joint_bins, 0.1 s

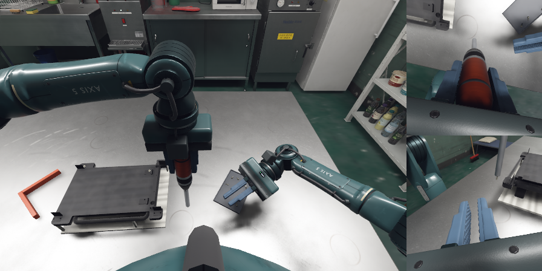R joints 40 34 -60 72 -51 85 -118, 375 -72 893, -50 83 -24, 80 55 24, 12. L joints 89 25 -81 115 -88 98 92, 358 42 1060, 0 0 -100, 3 -100 0, 34. Torso joints 454. Base. Head 0 44. Camera 112 0 1385, 72 0 -69, 0 -100 0

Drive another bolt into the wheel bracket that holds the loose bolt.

141 128 123 135 113 133 127 34 128 142 131 136 131 130 122 56 128 128 128 128 128 128
